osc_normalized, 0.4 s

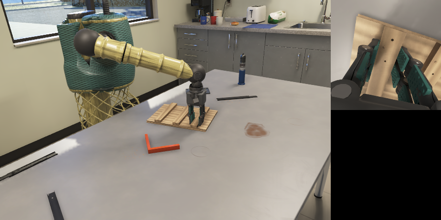R 702 -590 789, 0 0 -100, -98 21 0, 32. Base. Camera 831 -1718 1374, -22 88 -42, 98 21 -6

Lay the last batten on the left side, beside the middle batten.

[0.000, 0.000, 0.000, -0.005, 0.003, -0.002, 0.11, 0.000, 0.000, 0.000]
